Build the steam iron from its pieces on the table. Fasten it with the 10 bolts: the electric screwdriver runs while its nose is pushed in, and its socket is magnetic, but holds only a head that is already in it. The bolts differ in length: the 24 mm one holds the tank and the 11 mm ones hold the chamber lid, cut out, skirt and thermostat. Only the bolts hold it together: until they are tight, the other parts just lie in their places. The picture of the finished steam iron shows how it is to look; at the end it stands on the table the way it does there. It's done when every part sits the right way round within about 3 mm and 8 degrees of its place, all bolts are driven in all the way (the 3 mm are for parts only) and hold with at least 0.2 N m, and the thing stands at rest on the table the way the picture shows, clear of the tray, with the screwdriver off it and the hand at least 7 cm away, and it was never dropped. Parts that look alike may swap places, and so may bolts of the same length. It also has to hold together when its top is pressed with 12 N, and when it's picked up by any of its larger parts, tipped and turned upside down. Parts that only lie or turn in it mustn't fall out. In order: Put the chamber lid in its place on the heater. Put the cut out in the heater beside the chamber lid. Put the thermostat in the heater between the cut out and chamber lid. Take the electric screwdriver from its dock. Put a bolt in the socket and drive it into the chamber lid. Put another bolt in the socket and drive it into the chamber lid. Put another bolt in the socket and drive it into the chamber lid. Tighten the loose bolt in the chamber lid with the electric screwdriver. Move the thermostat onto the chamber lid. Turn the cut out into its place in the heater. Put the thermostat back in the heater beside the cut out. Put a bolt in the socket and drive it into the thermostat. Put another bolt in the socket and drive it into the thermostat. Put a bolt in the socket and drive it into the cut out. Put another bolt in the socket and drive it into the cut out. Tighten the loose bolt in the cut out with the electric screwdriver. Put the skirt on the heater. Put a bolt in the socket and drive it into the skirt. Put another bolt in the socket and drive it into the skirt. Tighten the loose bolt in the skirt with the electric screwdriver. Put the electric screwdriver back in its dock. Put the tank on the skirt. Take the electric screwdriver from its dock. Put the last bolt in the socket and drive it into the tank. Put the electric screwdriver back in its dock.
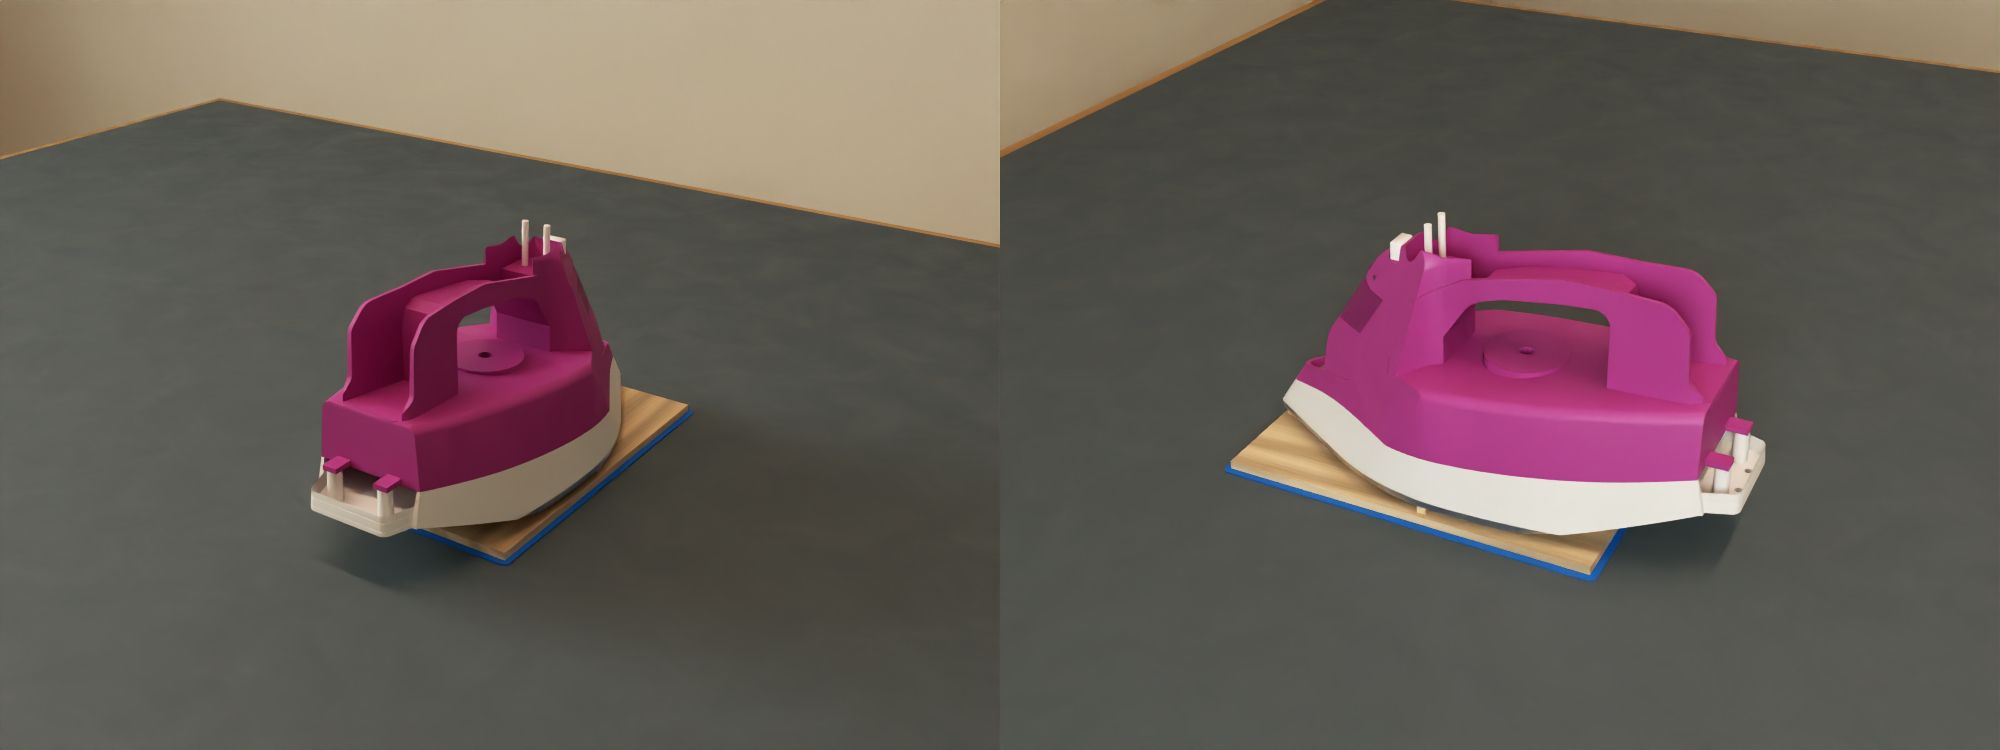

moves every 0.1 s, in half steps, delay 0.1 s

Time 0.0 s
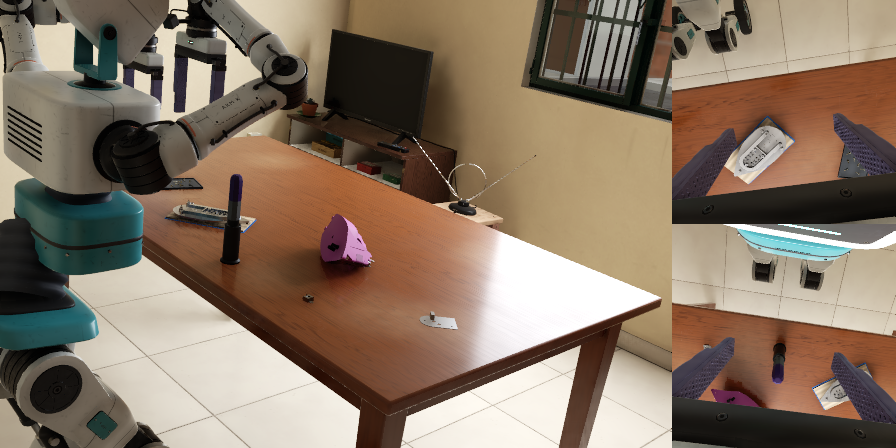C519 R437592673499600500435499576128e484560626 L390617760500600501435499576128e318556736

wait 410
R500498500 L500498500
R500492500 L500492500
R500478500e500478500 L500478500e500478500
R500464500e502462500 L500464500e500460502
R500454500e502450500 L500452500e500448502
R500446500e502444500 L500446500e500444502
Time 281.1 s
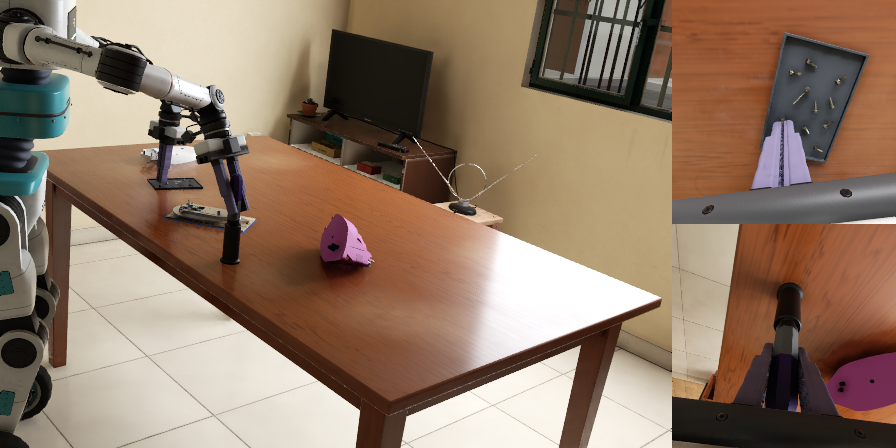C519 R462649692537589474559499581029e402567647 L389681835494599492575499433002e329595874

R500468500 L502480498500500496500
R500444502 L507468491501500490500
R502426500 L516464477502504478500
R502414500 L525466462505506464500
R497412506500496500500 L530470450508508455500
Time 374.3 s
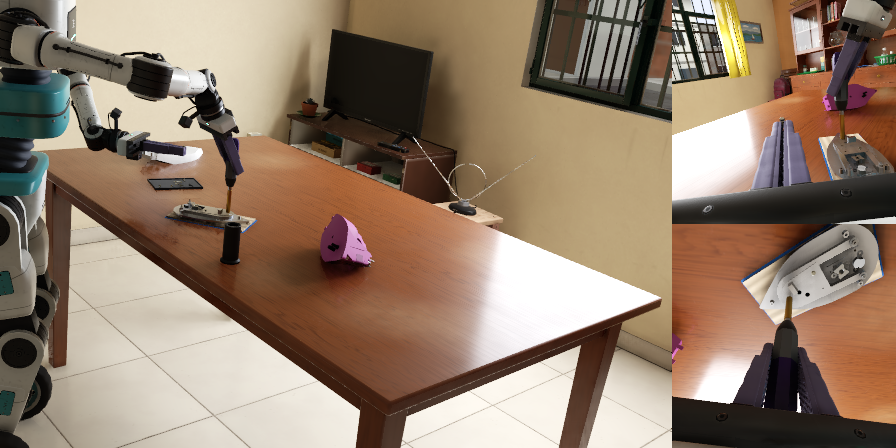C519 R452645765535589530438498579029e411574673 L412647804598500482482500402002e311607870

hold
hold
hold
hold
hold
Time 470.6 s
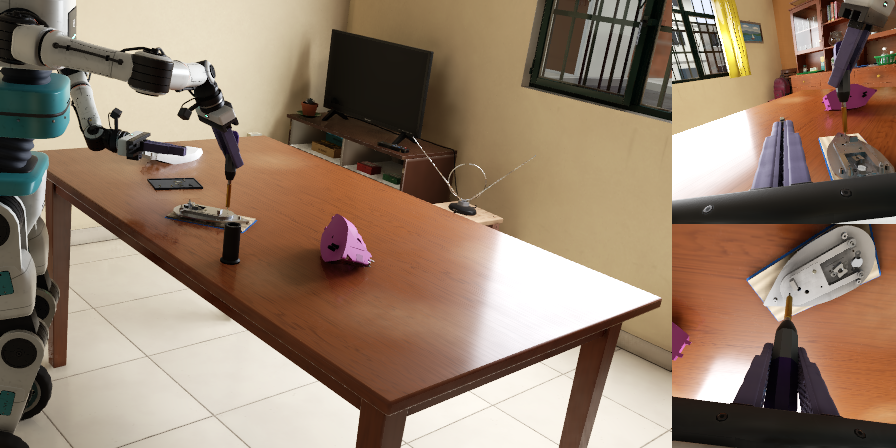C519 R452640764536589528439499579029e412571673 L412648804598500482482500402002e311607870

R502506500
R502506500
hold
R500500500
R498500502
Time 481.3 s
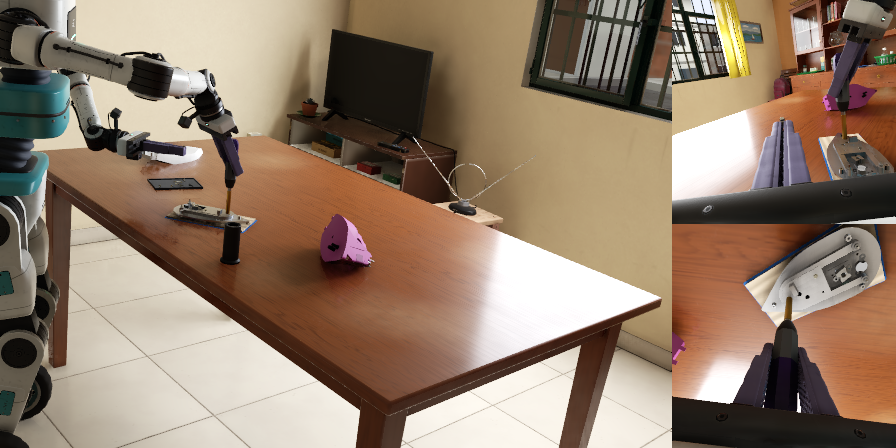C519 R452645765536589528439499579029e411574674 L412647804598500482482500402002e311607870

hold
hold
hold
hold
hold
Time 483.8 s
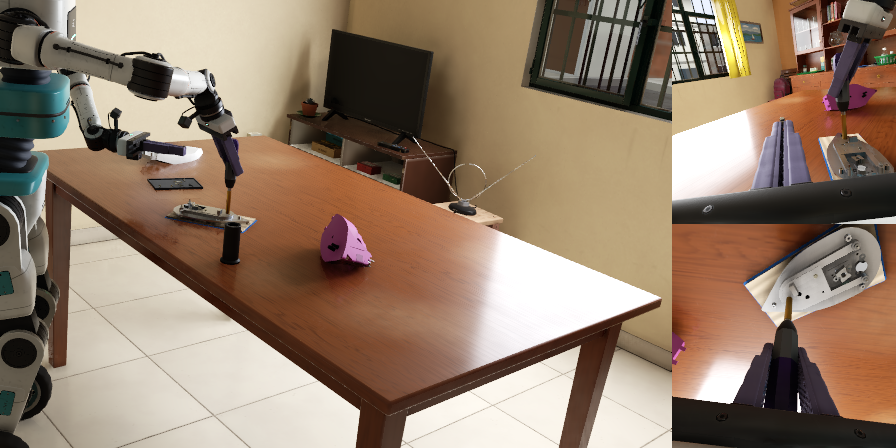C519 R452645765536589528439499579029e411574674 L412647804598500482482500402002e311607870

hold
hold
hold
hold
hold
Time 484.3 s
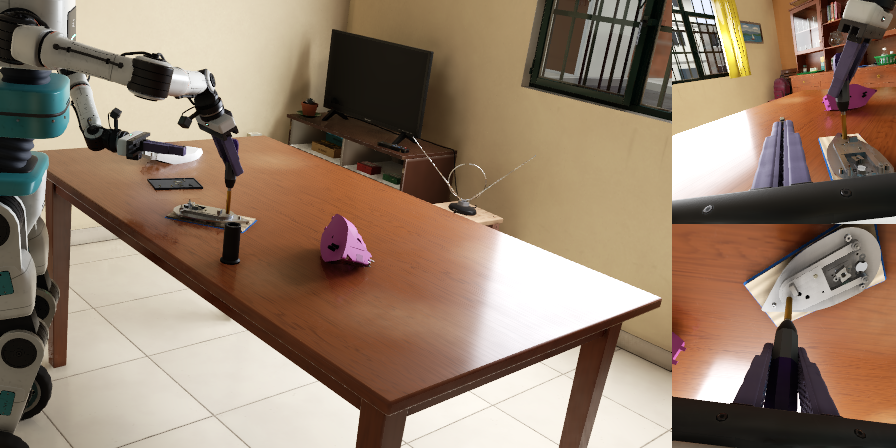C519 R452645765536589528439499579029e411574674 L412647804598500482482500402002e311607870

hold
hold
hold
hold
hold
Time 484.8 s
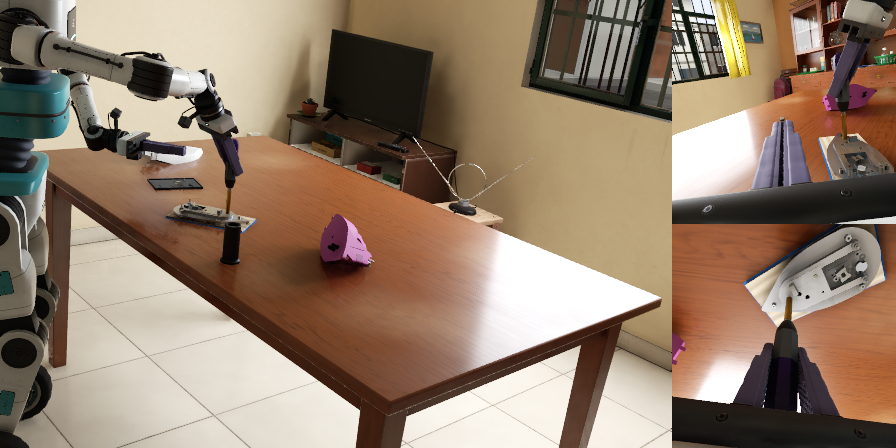C519 R452645765536589528439499579029e411574674 L412647804598500482482500402002e311607870

hold
hold
hold
hold
R500508498
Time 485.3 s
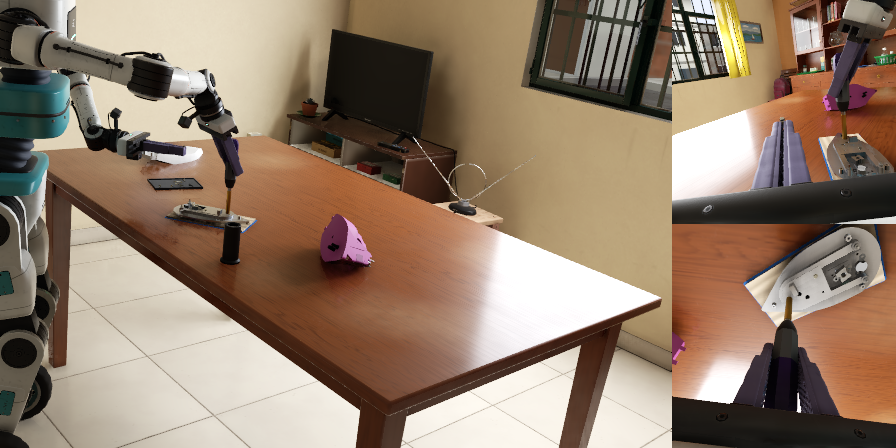C519 R452645765536589528439499579029e411574674 L412647804598500482482500402002e311607870

R500502500
R500492500
R496476502
R491460507
R482446519
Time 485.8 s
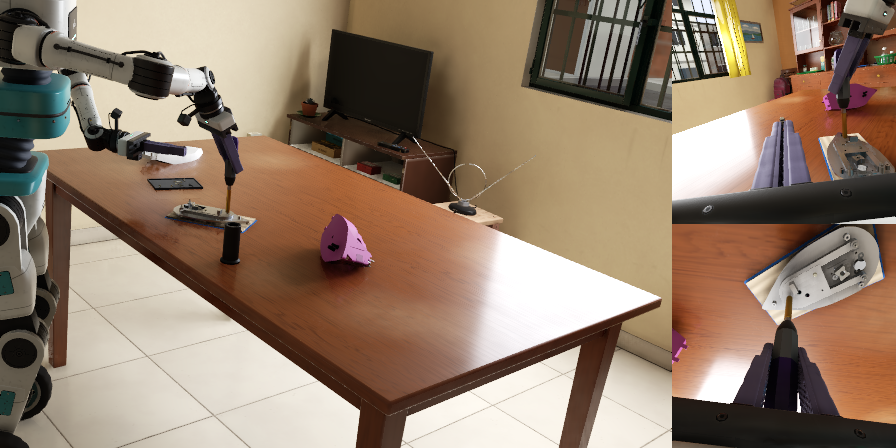C519 R451642765536589528439499579029e411573673 L412648804598500482482500402002e311607870

R475448528500498500500
R467454537 L500502500
R462458545500498500500
R456458548
R455456550502498502500
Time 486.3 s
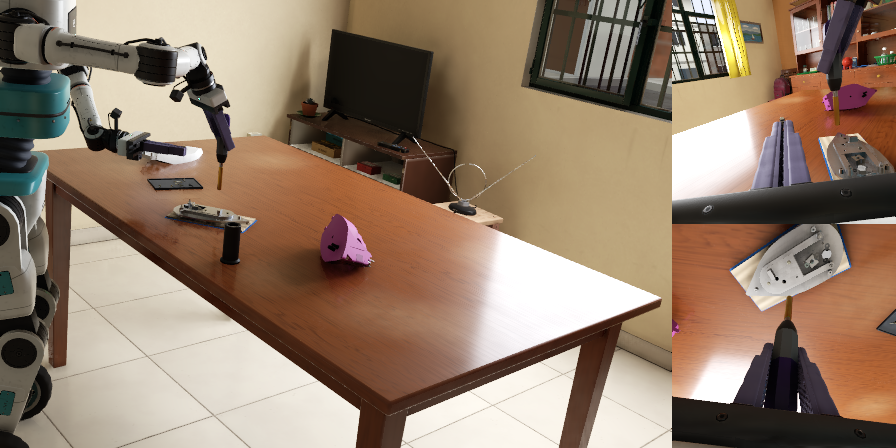C519 R443630774535589529438499578029e413567679 L412648804598500482482500402002e311607869

R456458548
R458460549500498500500
R454460550
R451462552
R453464552
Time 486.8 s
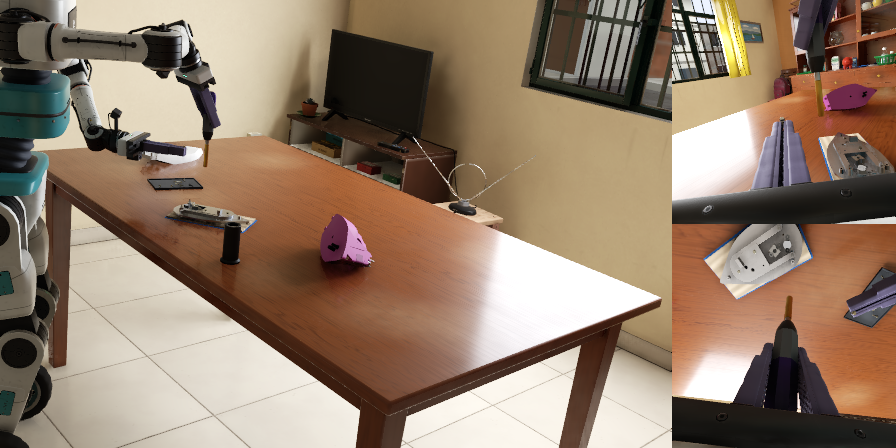C519 R431619788534589529437499577029e413561692 L412648804598500482482500402002e311607869

R455464552502502500500
R453462552
R452464548500502500500
R456466544
R465472539500502498500
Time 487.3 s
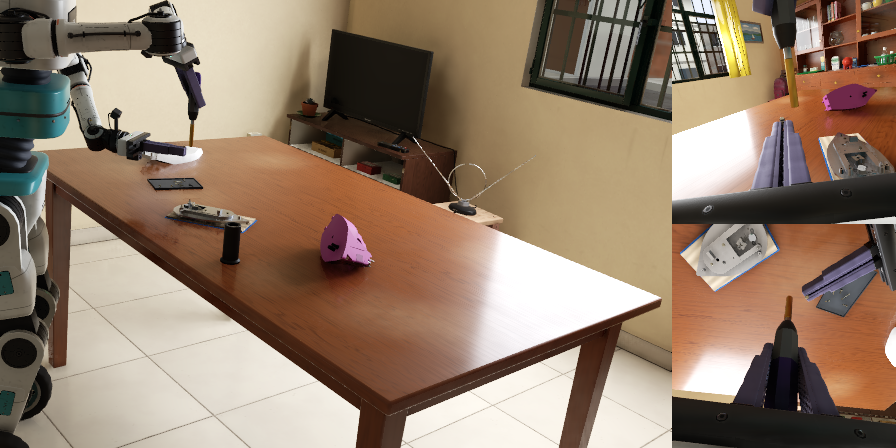C519 R418609802534589529438499578029e410555708 L412648804598500482482500402002e311607869

R476480526
R485488515
R494492505
hold
hold
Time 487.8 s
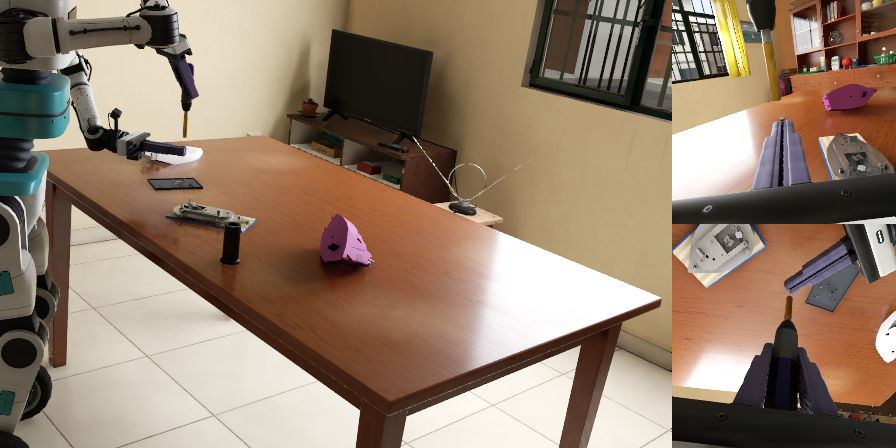C519 R413606807535589529439499579029e407552715 L412648804598500482482500402002e311607869

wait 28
L500498500500500500509
L502490500
L504478502
L504474504
L502476504500500500509
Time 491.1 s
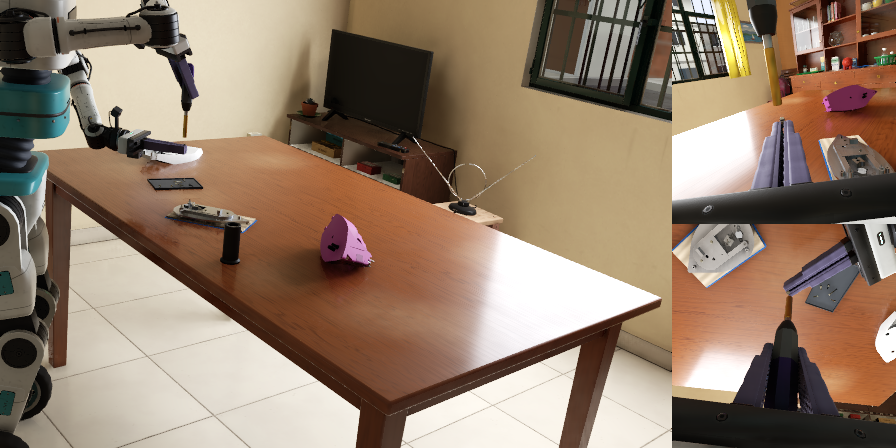C519 R413606807535589529438499579029e407552715 L413645804598500482482500402002e311606870

L500480502
L500484502
L500488500
L502486498
L500488498500500496509
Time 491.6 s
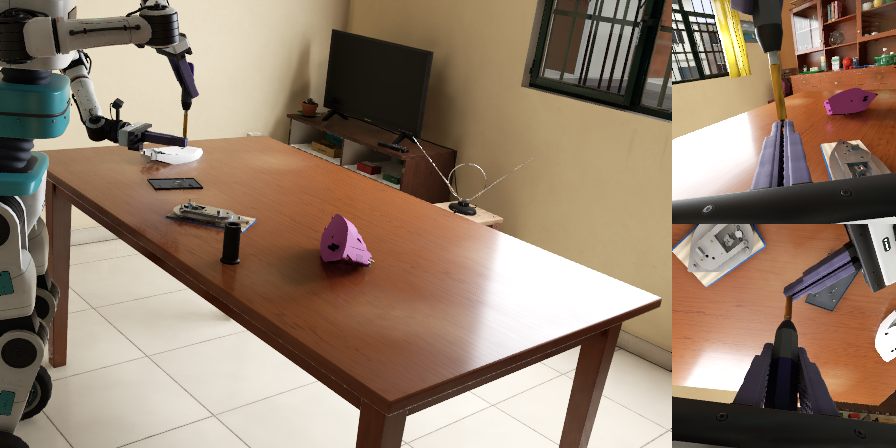C519 R413605807535589529438499579029e407552715 L413641805598501482482500402003e310603872

L500492500
L498494500
hold
hold
hold
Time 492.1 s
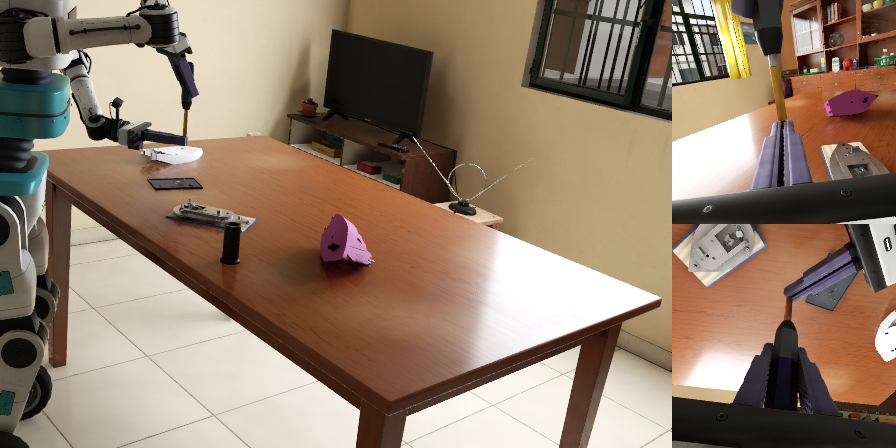C519 R413605807535589529438499579029e407552715 L413640805598501482482501402003e310603872

hold
hold
hold
hold
L500496500500500498490
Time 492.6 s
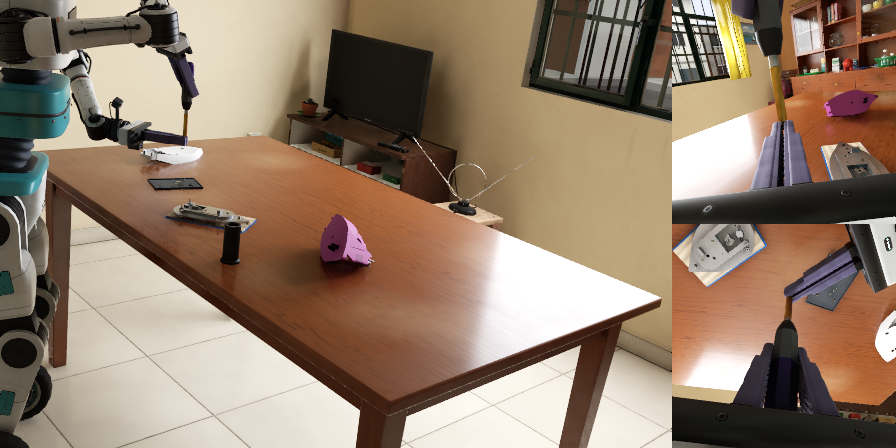C519 R413605807536589529438499579029e407552715 L413640805598500482482501402003e310603872

hold
L500492502
L500488502
L502488500
hold
L500492500
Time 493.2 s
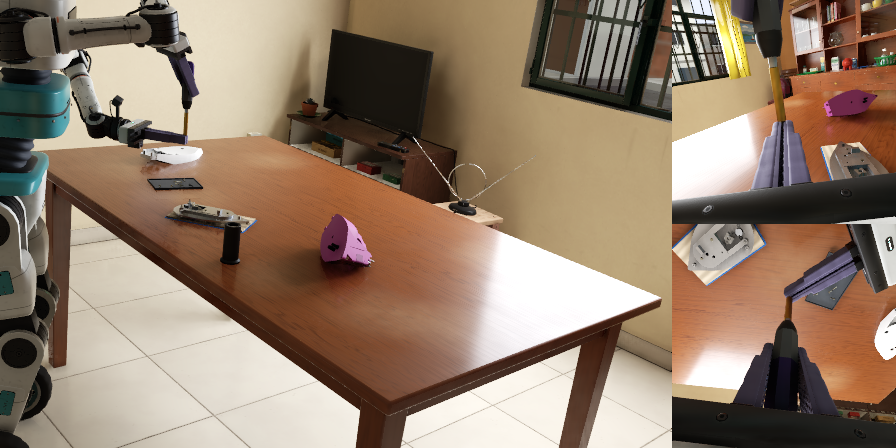C519 R413604807536589529438499579029e407551715 L413639805598501482482501402002e310602873

hold
L498494500
hold
L498498500
L496504500
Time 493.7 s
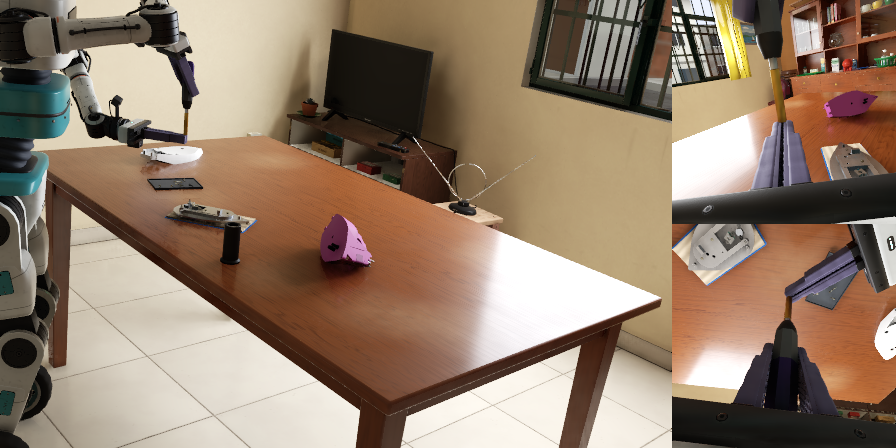C519 R413604807536589529438499579029e407551715 L412639805598500482482501402001e310602873

L496510498
L496508498
hold
hold
hold
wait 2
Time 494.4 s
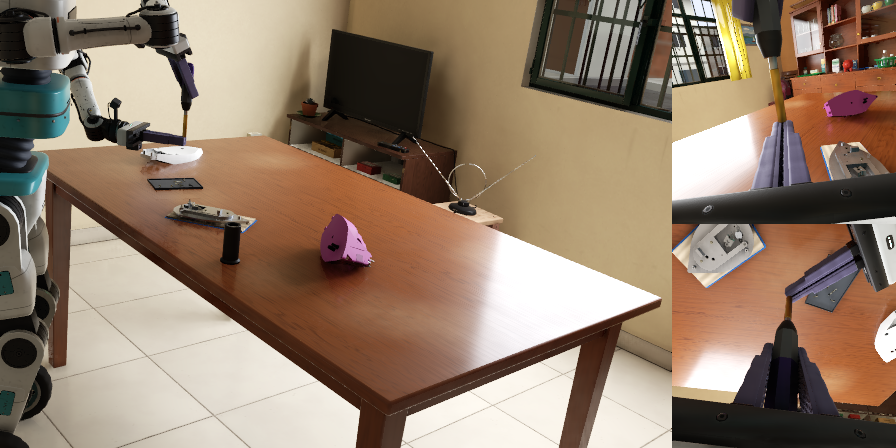C519 R413606807535589529438499579029e407552715 L412640805598500483483501402002e309603872

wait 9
L500498500500500500514
L500500500500500500509
hold
hold
hold
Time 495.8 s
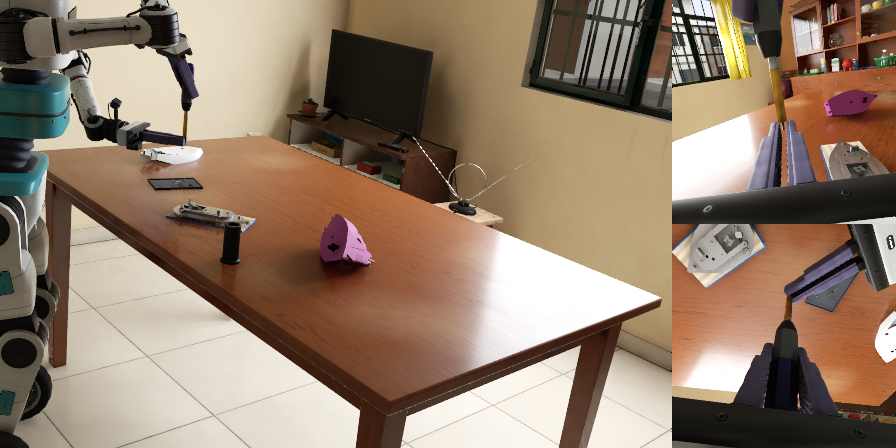C519 R413606807535589529438499579029e407552715 L412640805598500482482501402012e310603872

hold
hold
R500498500
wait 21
R500496500 L498500500
R500490500 L492502501
R500482500 L486504503
R498478500 L481506506502502498500
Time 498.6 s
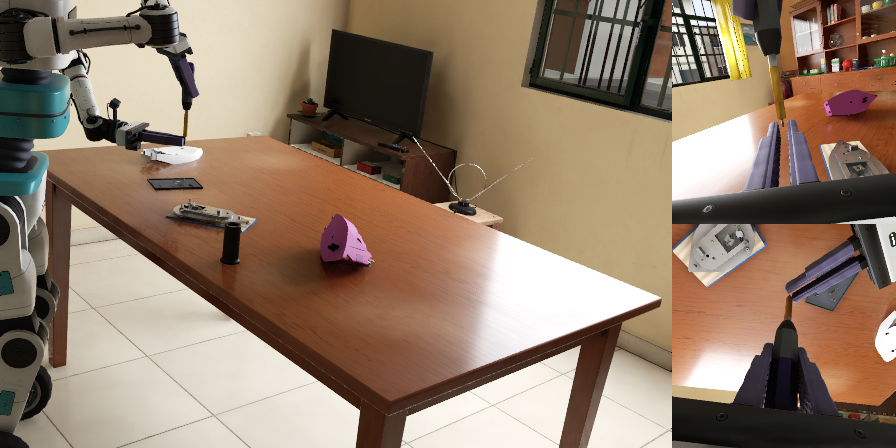C519 R413605807535589529438499579029e407552715 L411641805598500483483501402011e309603872

R500482496500500502500 L483504511508502495500
R505494490502500504500 L492498519519504492500
R514510479507498511500 L503492532527504492500
R521530466511494517500 L510488551534504497500
R532546455510494521500 L505488563536504507500
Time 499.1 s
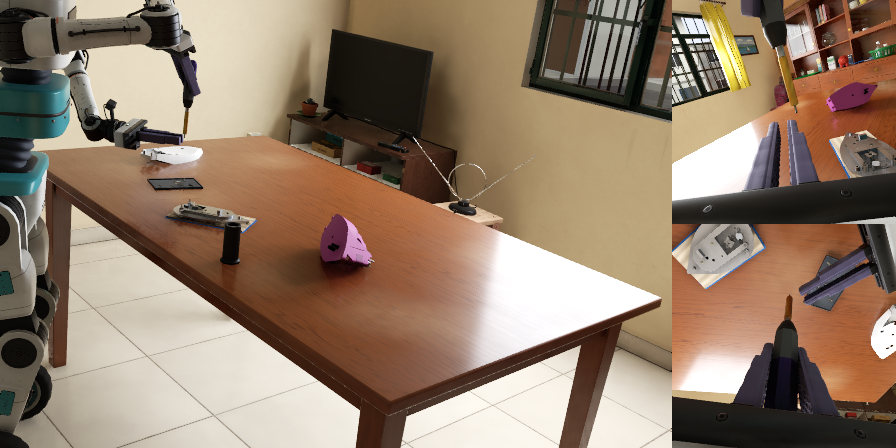C519 R415604804530590532438493578029e408552711 L409640812598498479480517404011e307598874

R537554447510494521500 L490496573528502523500
R541558441509494517500 L473504580521500538500
R548560434505498508500 L457510583512500547500
R550560430500500500500 L445514580505500553500
R550560432493504489500 L439516577501500556500
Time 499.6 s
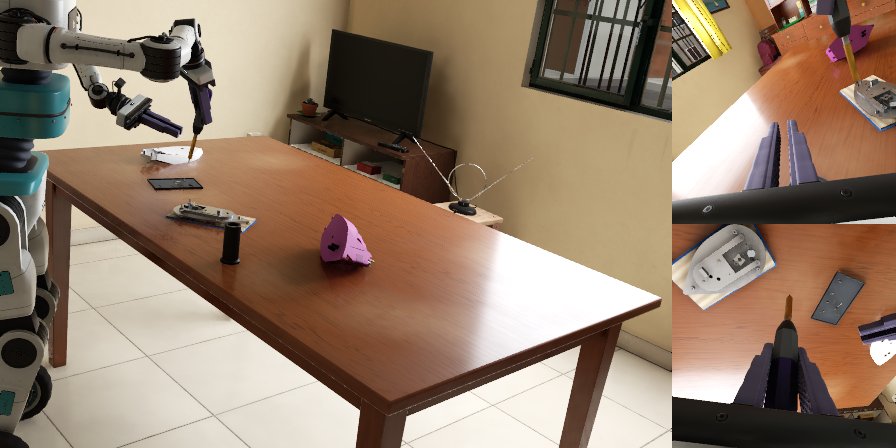C519 R427620788516590540436478574029e413566689 L402641833593532479470529409011e299570881

R548558438487506483500 L435516573499500558500e456390478
R543554445486506479500 L434518569497502556500
R536548457488506479500 L434516563496502552500
R523544472491506485500 L439516559496502548500e479462482
R512534483495504492500 L450512548497502540500
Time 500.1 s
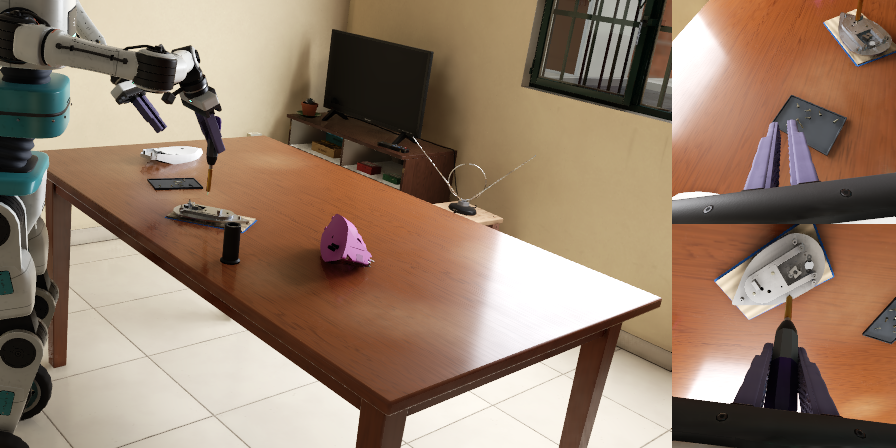C519 R438635773533590530438496578029e412571679 L384645852565573478459509409011e289543876

R505522492 L465506535498500528500
R500510498 L480504518499500516500
L491502507
R498500500 L498500502500502502500
hold
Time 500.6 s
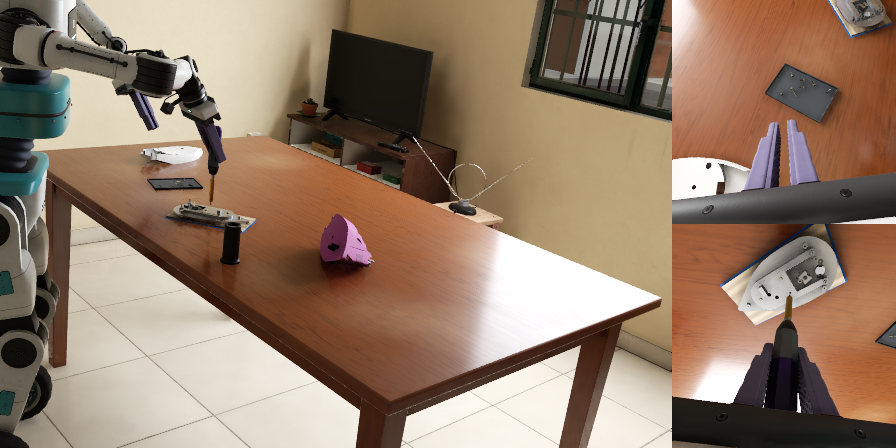C519 R439640772535589528439499579029e412573679 L377647858550583476457500410011e287540875

L500500500500500500500
R500498500
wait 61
R500500500
R500504500
R500506500
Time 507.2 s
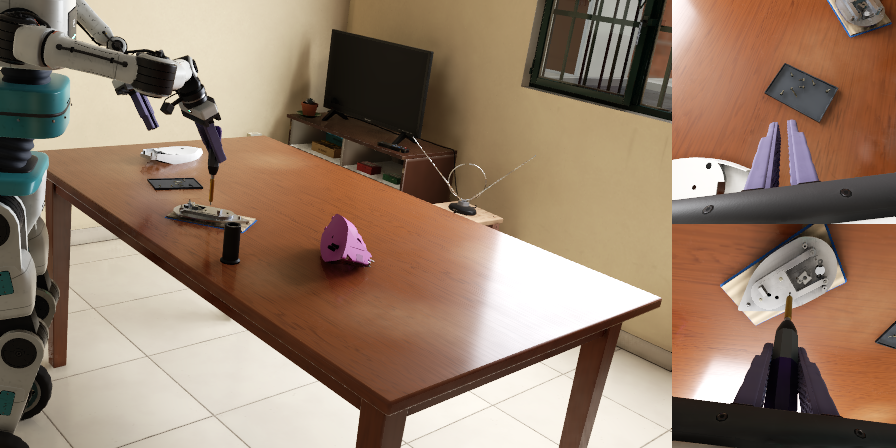C519 R439640772535589528439499579029e412573679 L378646858550583476457500410011e287540875

R500506500
R500504500
R498502500
R498500500
R500500500
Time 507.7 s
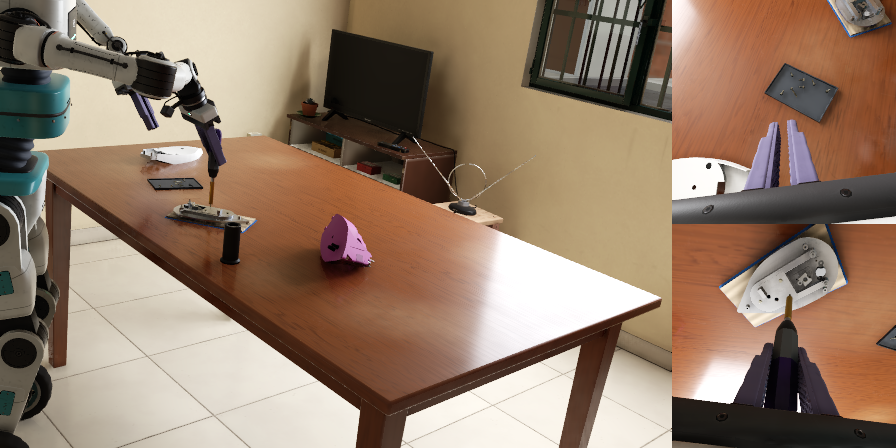C519 R439642772535589528439499579029e412574679 L378646858550583476457500410011e287540875

R500500500
R500500500
R500500500
R500502500
hold
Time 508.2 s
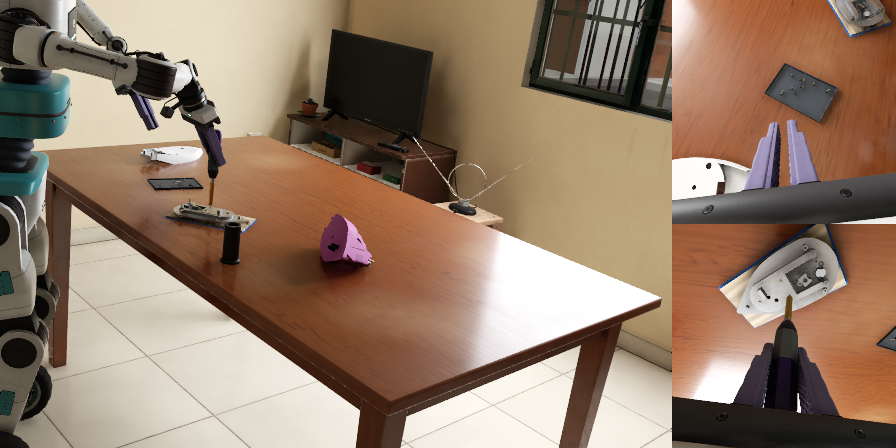C519 R439642772535589528439499579029e412575679 L378646858550583476457500410011e287540875

R500500500
R500500500
hold
hold
hold
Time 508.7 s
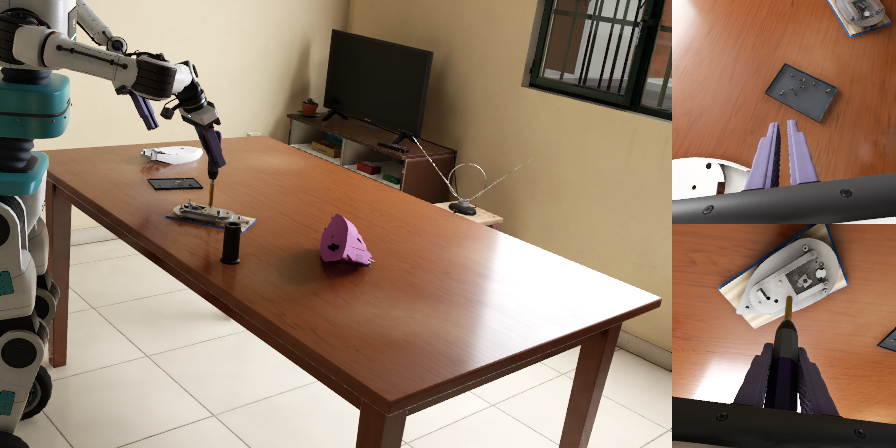C519 R439643772535589528439499579029e412575679 L378646858550583476457500410011e287540875

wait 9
R500502500
R500506500
R500508500502500498500
R500512500
R500514500
R500514500
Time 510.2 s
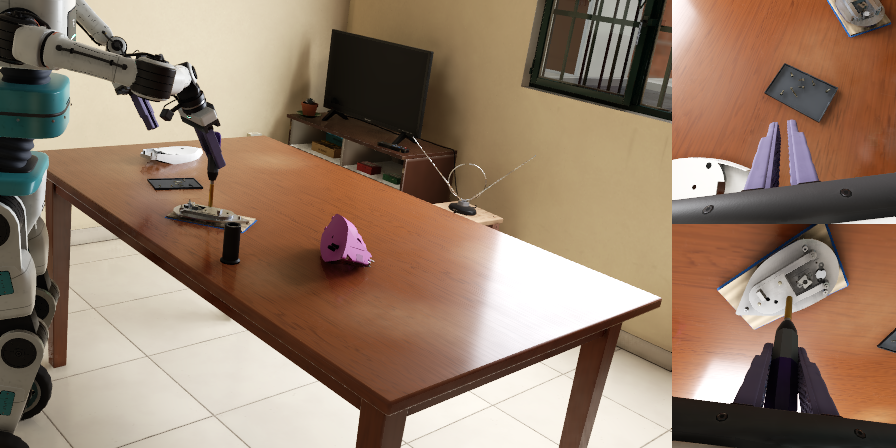C519 R439644772535589528439499579029e412575679 L377646858550583476457500410011e287540875

hold
hold
hold
hold
hold
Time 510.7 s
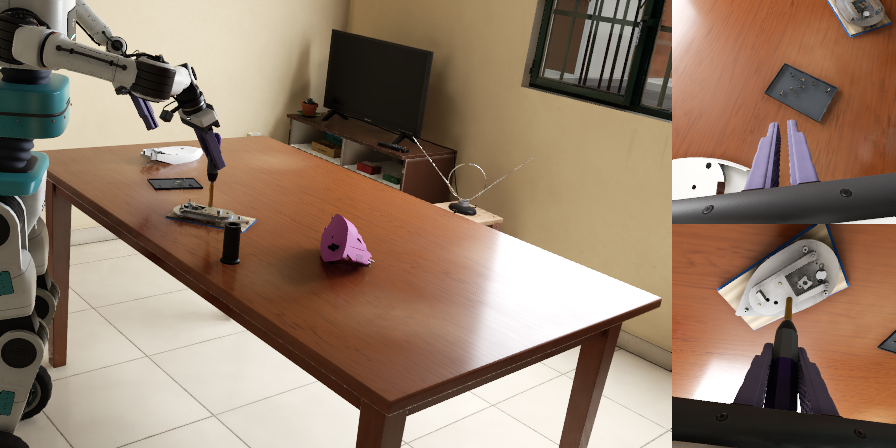C519 R439644772536589528439499579029e412576679 L377646858550583476457500410011e287540875

hold
hold
hold
R502512500
hold
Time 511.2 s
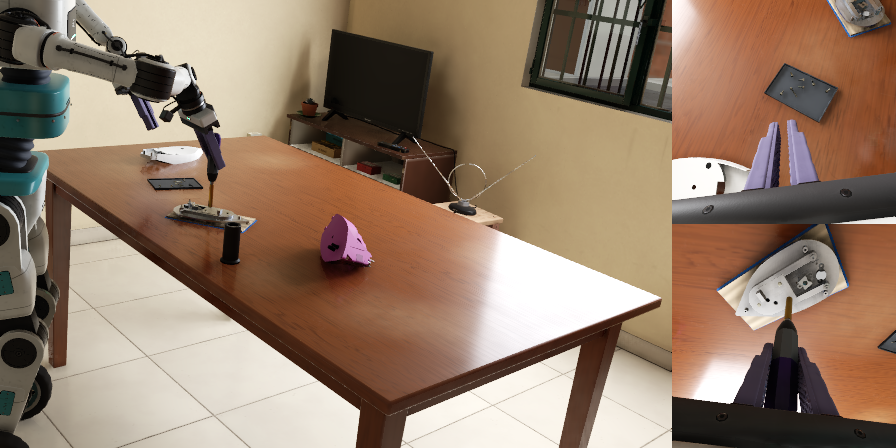C519 R439644772536589528439499579029e412576679 L377646858550583476457500410011e287540875

hold
hold
hold
hold
R500512500
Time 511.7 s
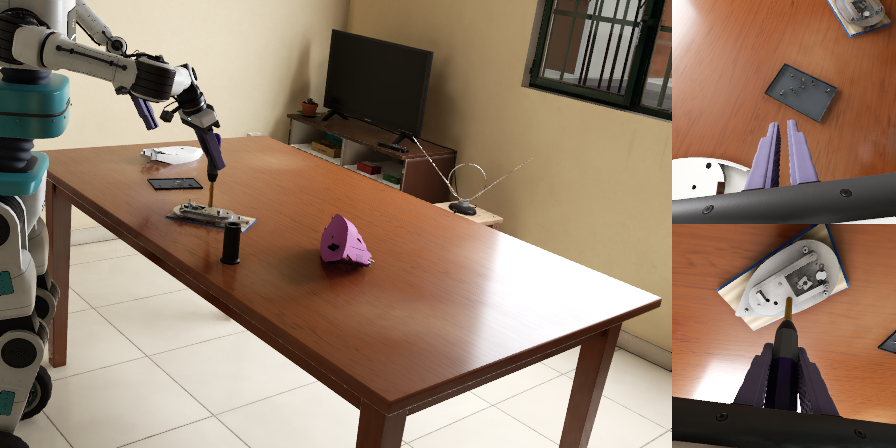C519 R439645772535589528439499579029e412576679 L377646858550583476457500410011e287540875

hold
hold
hold
hold
hold
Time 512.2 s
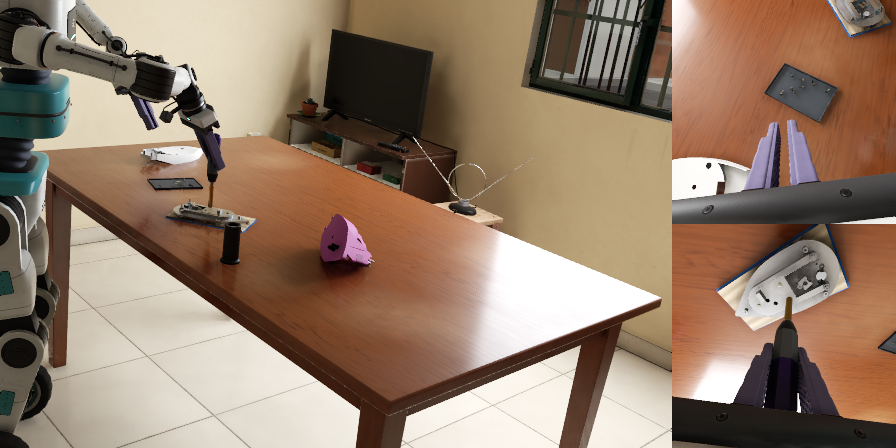C519 R439645772535589528439499579029e412576679 L377646858550583476457500410011e287540875

hold
hold
R502512500
hold
hold
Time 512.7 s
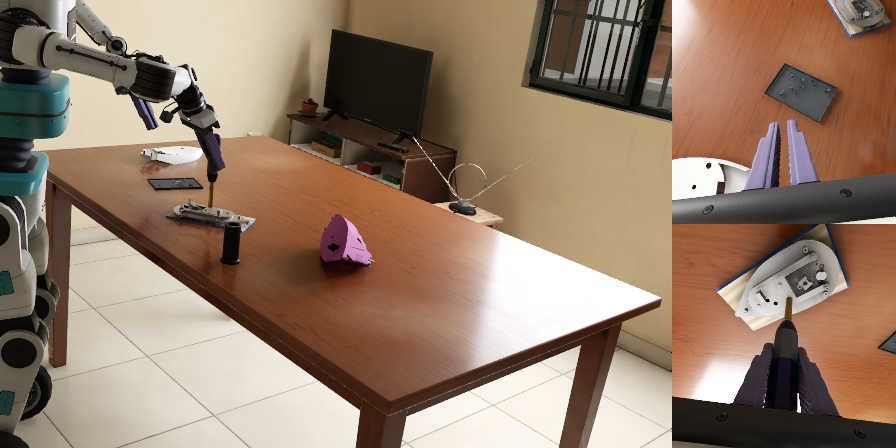C519 R439645772535589528439499579029e412576679 L377646858550583476457500410011e287540875

hold
hold
hold
hold
hold
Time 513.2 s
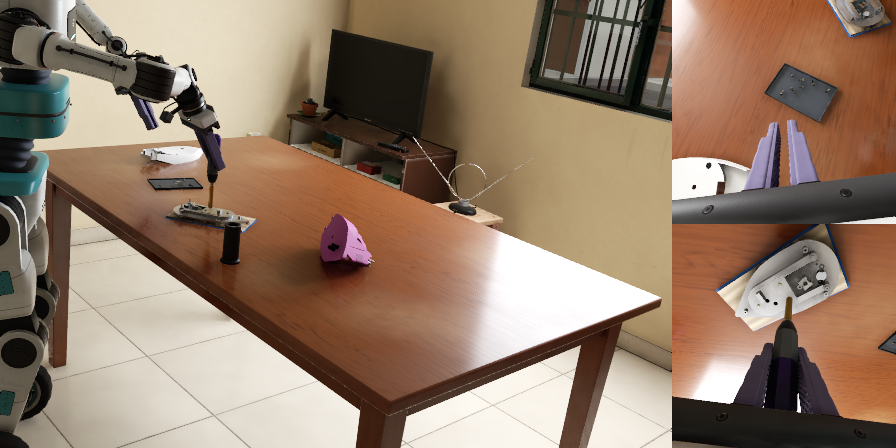C519 R439645772535589528439499579029e412576679 L377646858550583476457500410011e287540875

R500512500
hold
hold
hold
hold
